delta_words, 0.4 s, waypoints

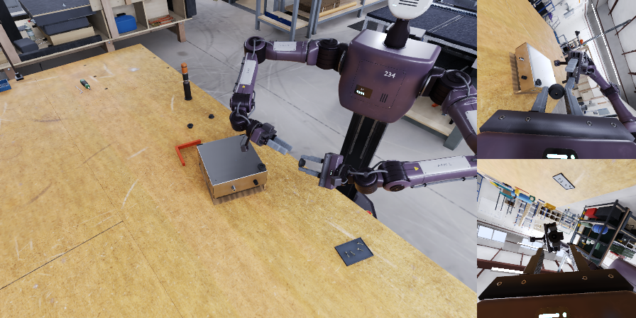R 170 702 765, 80 17 -58, 46 45 76, 50. L 227 720 713, -79 21 57, 15 -84 52, 32. Base. Camera 1748, 0 70 71, 100 0 0

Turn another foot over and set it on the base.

R right 1 up 10 near 8 tipnear 8 tipright 6 L left 3 up 29 away 5 tipaway 8 tipleft 9 close 5 B500500500
